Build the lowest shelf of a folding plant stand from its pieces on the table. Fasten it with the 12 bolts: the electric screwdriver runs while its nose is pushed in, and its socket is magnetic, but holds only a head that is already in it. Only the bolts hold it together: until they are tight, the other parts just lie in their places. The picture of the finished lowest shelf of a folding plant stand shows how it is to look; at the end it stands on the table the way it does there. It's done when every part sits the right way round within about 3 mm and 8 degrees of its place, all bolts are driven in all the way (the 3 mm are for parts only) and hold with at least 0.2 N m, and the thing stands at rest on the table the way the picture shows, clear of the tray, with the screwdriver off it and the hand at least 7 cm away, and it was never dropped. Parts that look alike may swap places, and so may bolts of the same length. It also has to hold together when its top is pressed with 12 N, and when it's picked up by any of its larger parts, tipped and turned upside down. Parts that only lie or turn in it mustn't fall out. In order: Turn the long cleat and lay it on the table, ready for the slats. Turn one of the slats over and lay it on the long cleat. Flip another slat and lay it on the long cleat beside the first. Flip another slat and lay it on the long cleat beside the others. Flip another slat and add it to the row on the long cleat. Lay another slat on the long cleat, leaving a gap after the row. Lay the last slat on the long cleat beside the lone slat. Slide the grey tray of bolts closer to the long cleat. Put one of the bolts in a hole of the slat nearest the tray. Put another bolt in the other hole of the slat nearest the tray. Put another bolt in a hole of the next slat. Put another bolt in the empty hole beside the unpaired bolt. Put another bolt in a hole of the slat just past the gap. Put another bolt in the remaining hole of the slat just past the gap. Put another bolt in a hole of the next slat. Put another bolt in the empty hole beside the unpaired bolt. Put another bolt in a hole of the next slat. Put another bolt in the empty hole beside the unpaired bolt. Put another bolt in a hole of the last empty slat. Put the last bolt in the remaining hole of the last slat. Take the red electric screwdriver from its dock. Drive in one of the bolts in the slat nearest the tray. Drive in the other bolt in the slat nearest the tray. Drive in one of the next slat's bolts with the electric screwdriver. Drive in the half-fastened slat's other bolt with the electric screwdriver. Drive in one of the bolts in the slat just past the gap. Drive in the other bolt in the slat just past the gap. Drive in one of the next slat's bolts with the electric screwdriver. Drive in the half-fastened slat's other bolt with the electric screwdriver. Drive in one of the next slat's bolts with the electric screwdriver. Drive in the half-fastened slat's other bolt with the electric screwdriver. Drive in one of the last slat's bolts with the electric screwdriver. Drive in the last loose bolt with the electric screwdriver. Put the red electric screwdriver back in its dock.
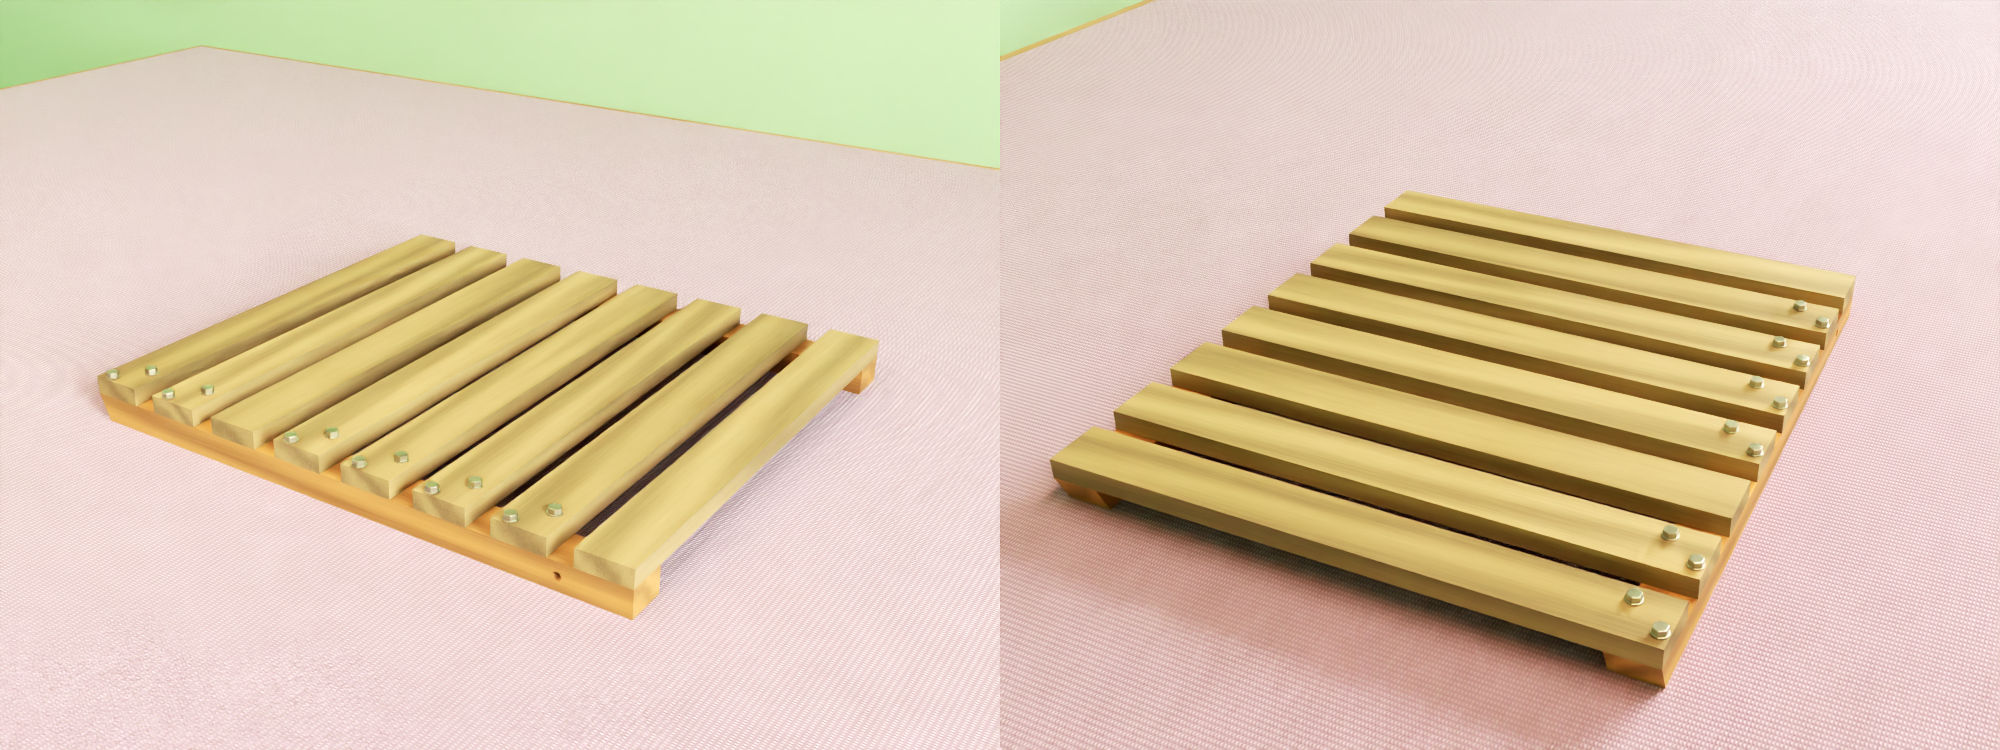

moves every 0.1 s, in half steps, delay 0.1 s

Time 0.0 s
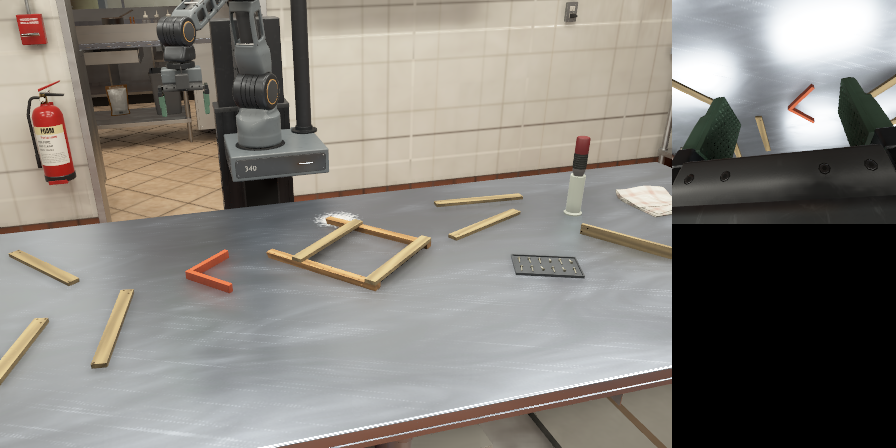C523 R405579618499600499597501524094e434504694

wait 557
R506506495500494500500
R515514486500486500497
R526524475500474500507
R536534465500462500504
R546544458500452500500
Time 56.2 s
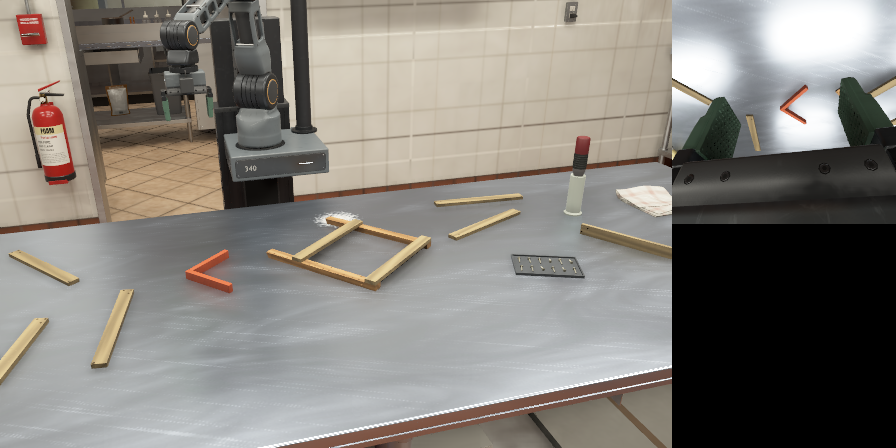C523 R408582615499600499594501534094e434504691

R552548453500448500490
R558550453499446498494
R562550455499446498497
R564550459499446498500
R565550460500446500496
